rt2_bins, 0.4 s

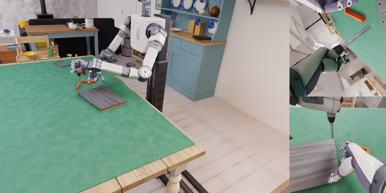R 514 83 67, 3 54 -84, 93 -32 -17, 71, tips 15 -12 123, 15 105 124, 7 43 74, -10 41 65, -21 39 60. L 708 87 197, 95 -27 -18, 29 95 11, 0, tips 35 -64 103, 20 -38 68, 5 -37 68, -9 -33 63, -22 -32 60. Base. Camera 993 1507 733, -48 -74 -46, -85 52 6

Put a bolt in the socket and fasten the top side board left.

0 128 128 128 128 128 128 65 128 128 128 128 128 128 128 128 128 128 128 128 128 128 128 130 130 121 124 117 131 255 128 128 128 128 128 128 128 128 128 127 128 129 128 128 128 128 128 128
